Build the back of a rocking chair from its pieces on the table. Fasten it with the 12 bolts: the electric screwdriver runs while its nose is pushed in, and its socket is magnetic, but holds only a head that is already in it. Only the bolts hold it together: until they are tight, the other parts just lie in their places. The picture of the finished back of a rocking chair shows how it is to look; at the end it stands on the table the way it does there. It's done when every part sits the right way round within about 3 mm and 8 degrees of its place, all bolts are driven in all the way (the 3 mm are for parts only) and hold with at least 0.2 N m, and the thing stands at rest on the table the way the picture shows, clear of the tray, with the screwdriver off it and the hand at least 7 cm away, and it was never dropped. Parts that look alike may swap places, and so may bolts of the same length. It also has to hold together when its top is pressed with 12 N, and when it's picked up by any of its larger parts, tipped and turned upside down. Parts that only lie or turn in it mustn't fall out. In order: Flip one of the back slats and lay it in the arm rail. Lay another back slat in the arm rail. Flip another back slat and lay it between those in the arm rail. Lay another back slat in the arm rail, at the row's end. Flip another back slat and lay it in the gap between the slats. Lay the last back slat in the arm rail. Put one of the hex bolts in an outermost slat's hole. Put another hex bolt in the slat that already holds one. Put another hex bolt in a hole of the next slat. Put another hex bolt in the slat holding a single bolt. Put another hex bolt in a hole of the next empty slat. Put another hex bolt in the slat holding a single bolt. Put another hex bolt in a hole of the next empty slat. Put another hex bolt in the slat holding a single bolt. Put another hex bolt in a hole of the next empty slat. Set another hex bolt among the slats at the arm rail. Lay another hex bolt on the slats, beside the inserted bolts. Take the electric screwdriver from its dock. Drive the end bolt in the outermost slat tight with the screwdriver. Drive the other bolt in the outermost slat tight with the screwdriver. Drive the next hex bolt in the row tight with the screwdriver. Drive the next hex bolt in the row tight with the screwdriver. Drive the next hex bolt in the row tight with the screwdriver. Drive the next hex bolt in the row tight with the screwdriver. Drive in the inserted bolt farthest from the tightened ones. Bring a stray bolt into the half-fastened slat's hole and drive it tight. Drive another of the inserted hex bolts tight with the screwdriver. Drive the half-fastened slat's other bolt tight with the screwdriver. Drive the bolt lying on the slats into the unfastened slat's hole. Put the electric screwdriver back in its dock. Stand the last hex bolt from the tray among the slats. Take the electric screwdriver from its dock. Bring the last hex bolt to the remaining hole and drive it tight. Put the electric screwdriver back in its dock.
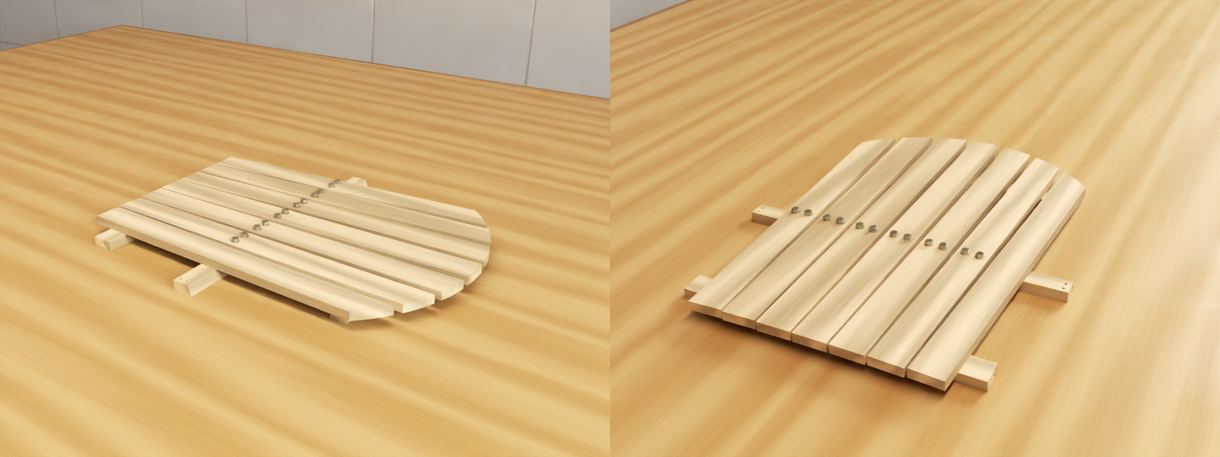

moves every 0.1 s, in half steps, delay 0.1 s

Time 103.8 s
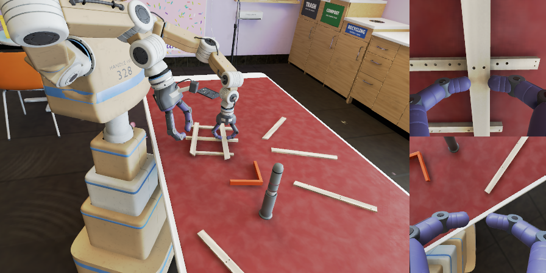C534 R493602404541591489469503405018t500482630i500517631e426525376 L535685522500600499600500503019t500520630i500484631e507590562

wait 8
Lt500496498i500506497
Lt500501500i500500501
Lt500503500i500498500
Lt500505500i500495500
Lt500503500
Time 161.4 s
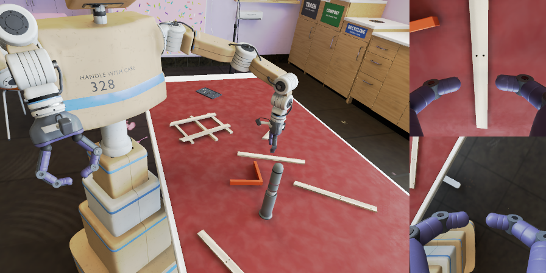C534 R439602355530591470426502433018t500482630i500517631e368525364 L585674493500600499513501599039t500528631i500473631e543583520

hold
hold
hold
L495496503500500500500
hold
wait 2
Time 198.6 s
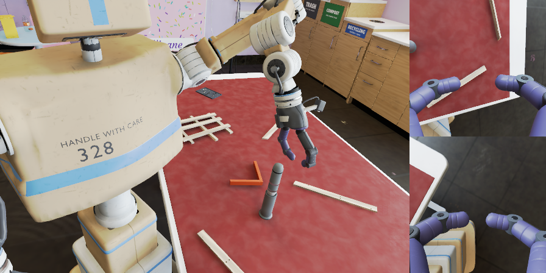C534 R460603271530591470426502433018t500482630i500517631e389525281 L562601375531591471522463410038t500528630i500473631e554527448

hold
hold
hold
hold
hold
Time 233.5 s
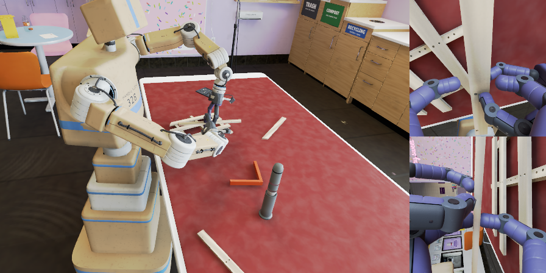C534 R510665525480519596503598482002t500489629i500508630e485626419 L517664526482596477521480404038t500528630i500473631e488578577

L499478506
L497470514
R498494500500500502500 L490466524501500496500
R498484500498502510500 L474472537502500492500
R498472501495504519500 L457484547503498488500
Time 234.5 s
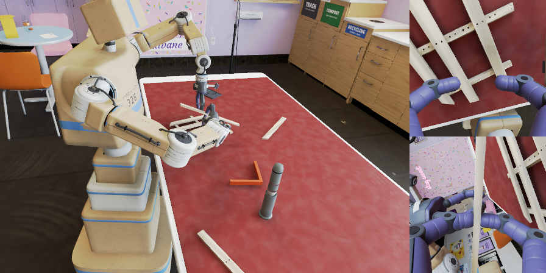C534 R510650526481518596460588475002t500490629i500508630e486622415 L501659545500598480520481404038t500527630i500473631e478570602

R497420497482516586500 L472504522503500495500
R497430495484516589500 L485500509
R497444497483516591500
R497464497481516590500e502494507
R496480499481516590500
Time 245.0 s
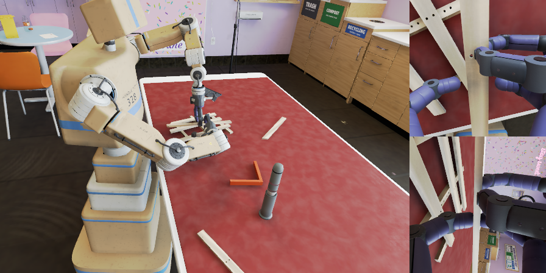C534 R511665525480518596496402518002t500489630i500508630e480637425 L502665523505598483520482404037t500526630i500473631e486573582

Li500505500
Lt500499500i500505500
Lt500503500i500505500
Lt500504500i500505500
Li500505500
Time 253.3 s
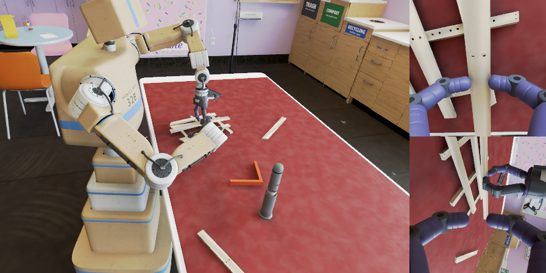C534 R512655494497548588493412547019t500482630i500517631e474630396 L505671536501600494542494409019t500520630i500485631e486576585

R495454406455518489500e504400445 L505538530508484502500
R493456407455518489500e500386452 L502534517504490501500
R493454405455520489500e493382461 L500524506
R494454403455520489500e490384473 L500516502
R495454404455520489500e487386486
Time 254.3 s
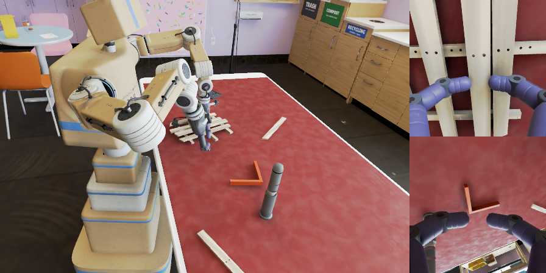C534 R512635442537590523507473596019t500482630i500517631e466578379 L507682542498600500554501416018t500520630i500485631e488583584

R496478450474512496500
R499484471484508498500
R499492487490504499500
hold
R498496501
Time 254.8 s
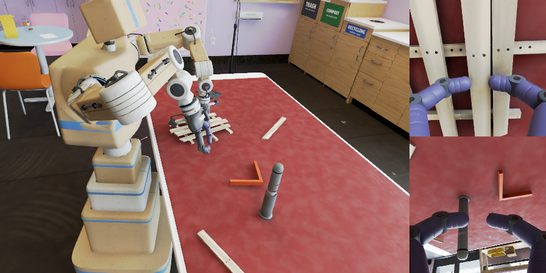C534 R512630429542591501515492598019t500482630i500517631e462565381 L506682542498600500553501416018t500520630i500485631e488583584

hold
hold
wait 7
L498500500
L498504500
L498510500
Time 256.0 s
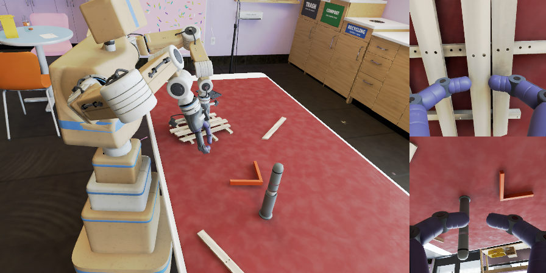C534 R512630429542591500515492599019t500482630i500517631e462564382 L506682542498600500553501416018t500520630i500485631e488583584

L500512502
L500512502
hold
hold
L498498501
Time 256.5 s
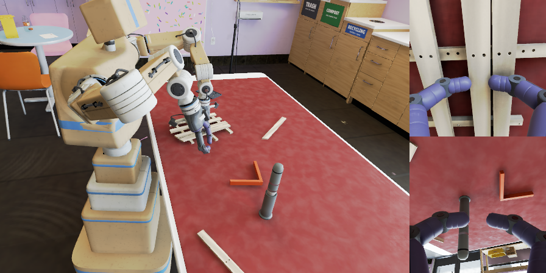C534 R512630429542591500515492599019t500482630i500517631e462564382 L507685542498600500553501416018t500520630i500485631e489585583

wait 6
Lt500491495
hold
hold
hold
hold
L498498501499500498500
L496496501497500495500
hold
hold
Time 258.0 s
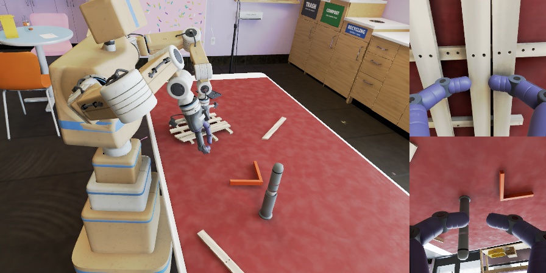C534 R512630429542591500515492599019t500482630i500517631e462564382 L506685542500600499553499415018t500520630i500485631e488585585

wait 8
Li500512494
hold
hold
hold
Li500513493
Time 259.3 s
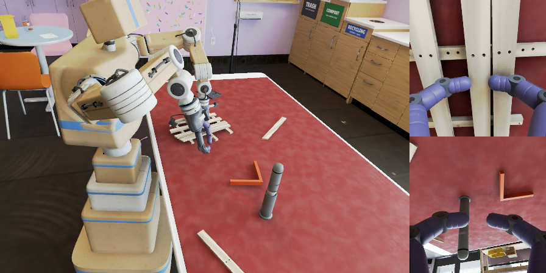C534 R512630429542591500515492599019t500482630i500517631e462564382 L506685542500600499553499416018t500520630i500485631e488585585

L500498502
hold
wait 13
L496498501
hold
hold
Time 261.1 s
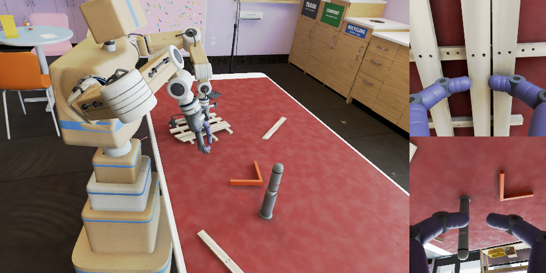C534 R512630429542591500515492599019t500482630i500517631e462564382 L506685542500600499553499416018t500520630i500485631e488585585

hold
hold
hold
hold
hold
hold
hold
hold
hold
hold
hold
hold
L500498500
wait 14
L497498503
hold
hold
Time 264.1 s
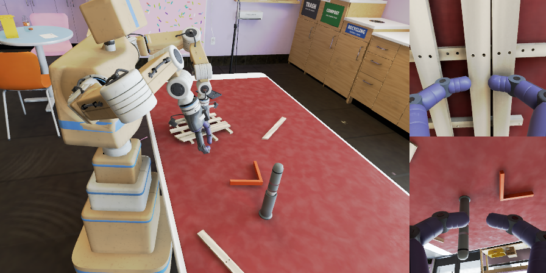C534 R512630429542591500515492599019t500482630i500517631e462564382 L507685542500600499553499416018t500520630i500485631e488585585

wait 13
L498500501
hold
hold
L498498501
hold
hold
hold
hold
Lt500493496i500510495
Lt500497498i500504498
Lt500501500i500499500
Lt500503500i500497500
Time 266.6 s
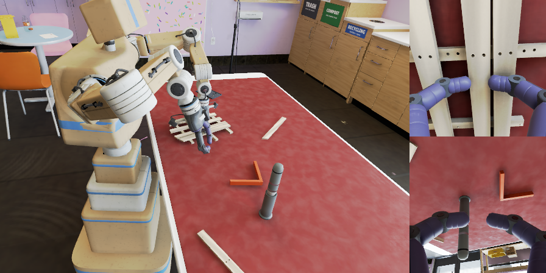C534 R512630429542591500515492599019t500482630i500517631e462564382 L506686542500600499553499416018t500520630i500485631e488586585

Lt500505500i500495500
hold
Lt500503500
Lt500502500
hold
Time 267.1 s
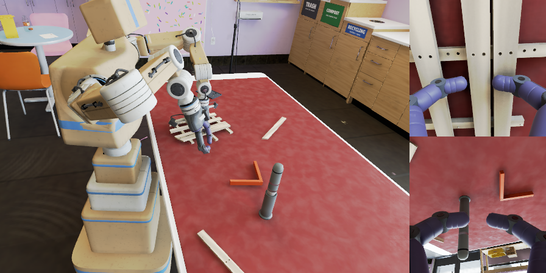C534 R512630429542591500515492599019t500482630i500517631e462564382 L506686542500600499553499416028t500525630i500480631e488586585

hold
L498496501t500504500i500494500
L496480501t500504500i500493500
L496462501t500502500
L498452501
L498452501t500499500
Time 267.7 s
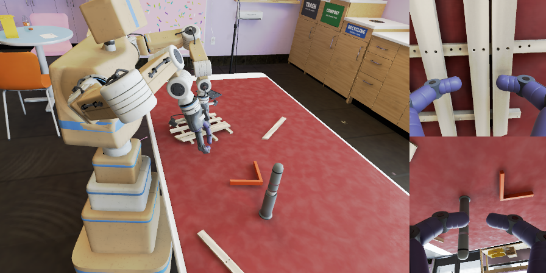C534 R512630429542591500515492599019t500482630i500517631e462564382 L506681542500600499554499416039t500529630i500474631e488583586

L498468501
hold
hold
hold
hold
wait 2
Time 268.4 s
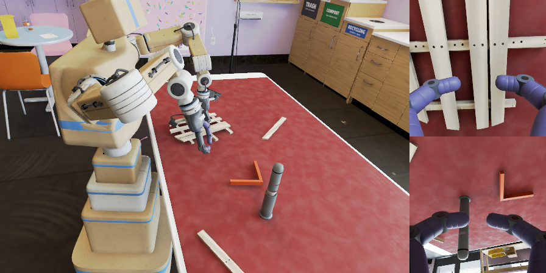C534 R512630429542591500515492599019t500482630i500517631e462564382 L506676542500600499553499416038t500528630i500473631e487579586

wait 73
L498492501e497490495
L498478508500500498500
L499458518501500494500
L502434533501500488500
L503416552501498480500
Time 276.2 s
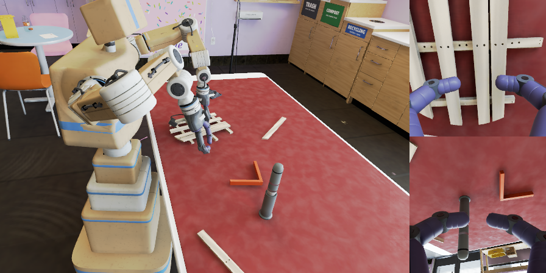C534 R512630429542591500515492599019t500482630i500517631e462564382 L506671543502600499553498415038t500528630i500473631e485575588

L502406565500498475500
L500402572501500473500
L503400577503500472500
L504404573503500472500
L503412569503500474500e427468560
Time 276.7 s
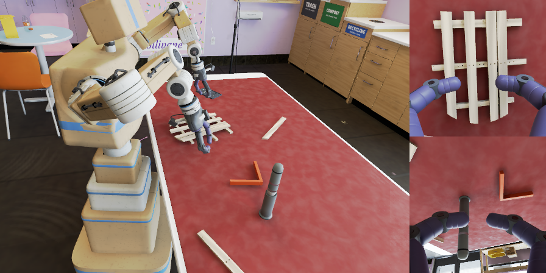C534 R512630429542591500515492599019t500482630i500517631e462564382 L508644562528596500552485416039t500528630i500473631e470561607

L502428558502498478500
L501448544502498484500e451480529
L500468525502500490500
L499482510
hold
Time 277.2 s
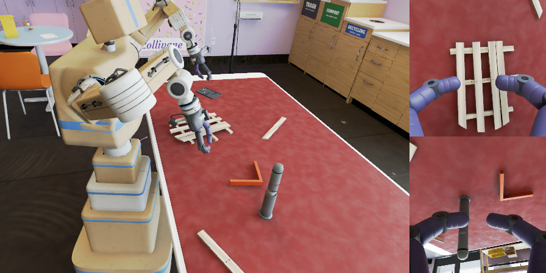C534 R512630429542591500515493599019t500482630i500517631e462564382 L509631574542591500549478416039t500528630i500473631e454555619

hold
hold
hold
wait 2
B500501506
B500501517
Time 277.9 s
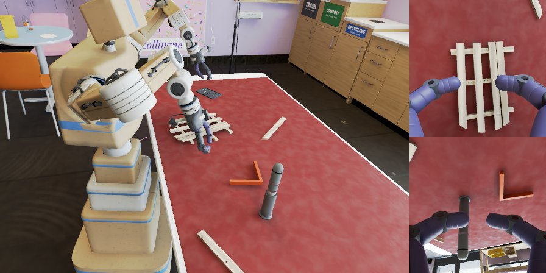C534 R512630429542591500515493599019t500482630i500517631e462564382 L509630574542591501549478416039t500528630i500473631e454555618

B500502530
B500503542
B501504554
B501504563
B500505570
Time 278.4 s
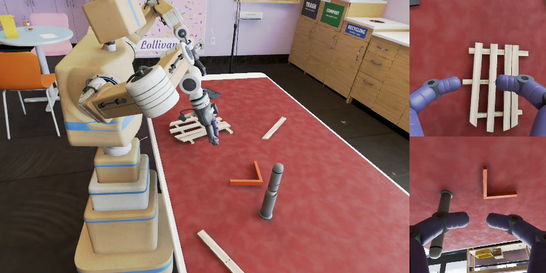C534 R518630441542591505505492600019t500482630i500517631e476564390 L502630584542591505557478421039t500528630i500473631e439555624

B500506574
B501506577
B501505578
B500505576
B500505571
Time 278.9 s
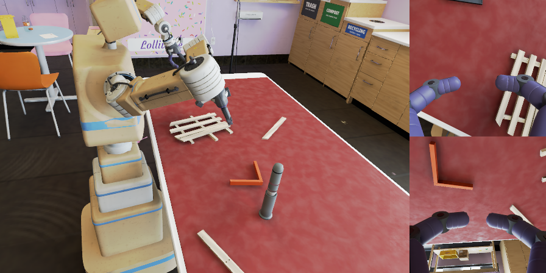C534 R531630478539591516476493597019t500482630i500517631e504564415 L473630610539591517578478441039t500528630i500473631e405555630

B501505563
B501504553
B500503542
B500502529
B500501516
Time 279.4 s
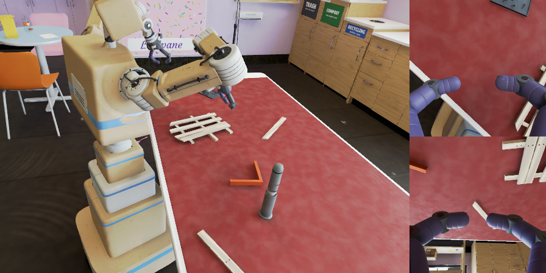C534 R533630507534591524456493589019t500482630i500517631e520564439 L448630624534591525589478459038t500528630i500473631e377555628

B500500508
B501500512
R499498498 B501501524
B502502536
B502503549
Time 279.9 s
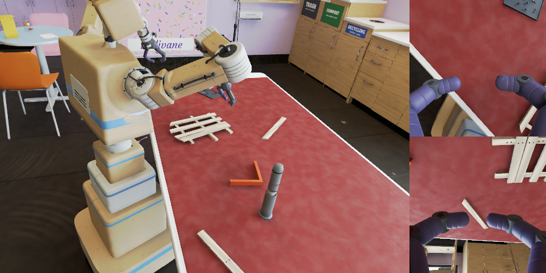C534 R533630515533591527450492586019t500482630i500517631e524564447 L441630626532591527591478465038t500528630i500473631e370555626

B503503559
B503503566
B504504573
B504504576
B504504579
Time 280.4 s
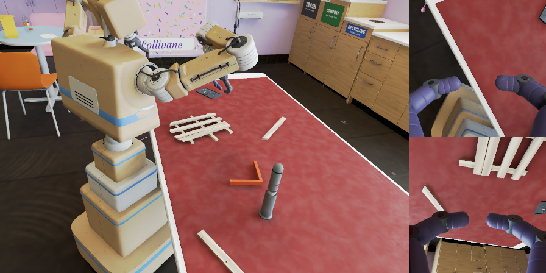C534 R529630544526591533432493573019t500482630i500517631e535564476 L414630633525591534597478486038t500528630i500473631e344555617

B503504577
B503504574
B503503568
B503503559
B503503549
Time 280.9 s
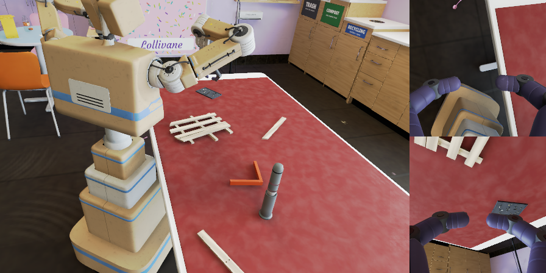C534 R514630578516591539415493552019t500482630i500517631e539564514 L380630632516591539597478513038t500528630i500473631e317555598

B502502538
B501501525
B500500511
hold
hold
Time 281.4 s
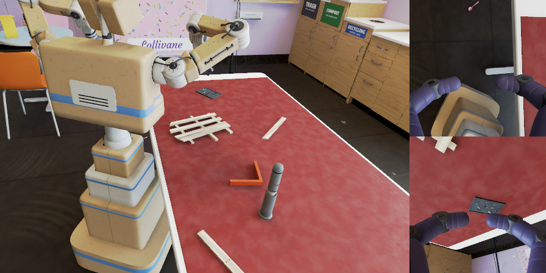C534 R505630591511591540409493542019t500482630i500517631e537564530 L365630628511591541594478524038t500528630i500473631e307555587

hold
hold
hold
hold
hold
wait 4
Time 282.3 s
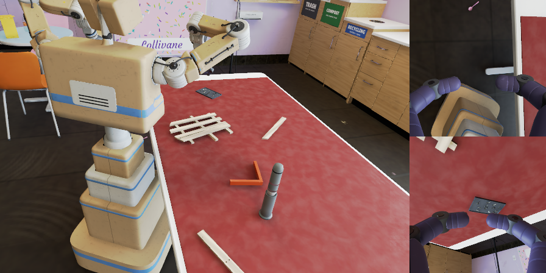C534 R505630591511591541409493542019t500482630i500517631e537564530 L365630628511591541595478524038t500528630i500473631e307555587

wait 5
R503498497t500499500
R512504495e504502491
R525510490498502500500t500498500i500502500e510502478
R548518483498502501500e518506463
R565526479496502501500t500497500i500504500e525512451
R583532476496504501500e527518443
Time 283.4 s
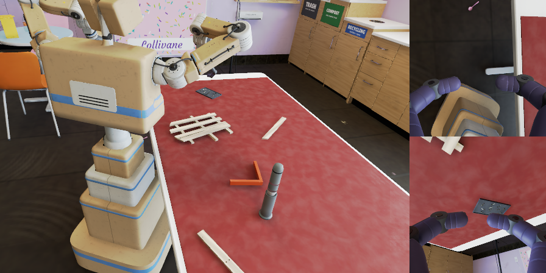C534 R511632589511591539410493543022t500481630i500519631e540565525 L365630629511591541595478524038t500528630i500473631e307555587

R594536472496506501500t500496500i500504500e527526441
R599538469496506501500
R597540467494504499500t500496500i500504500
R595540466494504499500
R595538468494506499500t500497500i500503500
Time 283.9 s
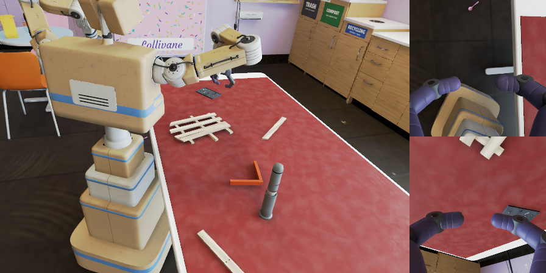C534 R535643582511593535411493546031t500476630i500523631e547574510 L365630628511591541595478524038t500528630i500473631e307555588

R595538468496506499500
R597538469494506499500i500502500e506528475
R600538472494506499500t500499500
R600536474494506499500
R596536471494506499500
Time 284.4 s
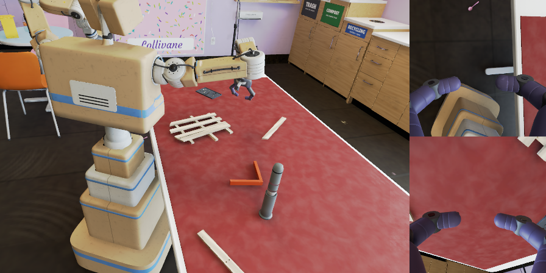C534 R561654575511595529414495550037t500473630i500527631e550584501 L366630628511591541595478524038t500528630i500473631e307555587

R594534470e503520511
R594536470497504497500
R595538468494506499500
R594536472495506497500e500512549
R587534475495506497500
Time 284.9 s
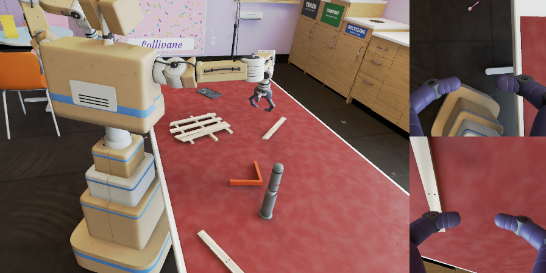C534 R587666566511596524416497554038t500472630i500527631e551588505 L366630628511591541595478524038t500528630i500473631e307555588

R576530476496506499500
R560522482
R540514489499502498500
R524504496e486528556
R510498501
